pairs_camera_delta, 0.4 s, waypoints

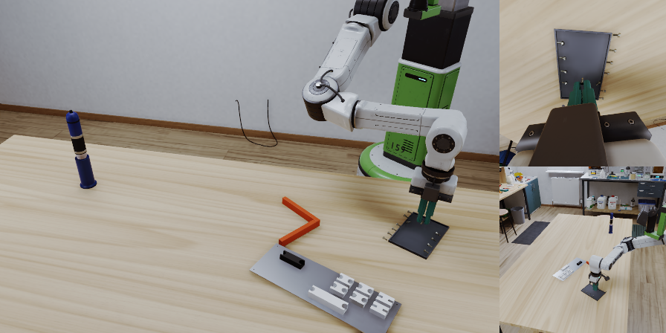R 432 124 1073, 0 85 53, -89 -24 38, 6. Base. Camera 721, 0 -85 -53

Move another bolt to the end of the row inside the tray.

position x=+15 y=-1 z=+6 rotation rx=+0.1 ry=-26.9 rz=-17.2 grip=-1
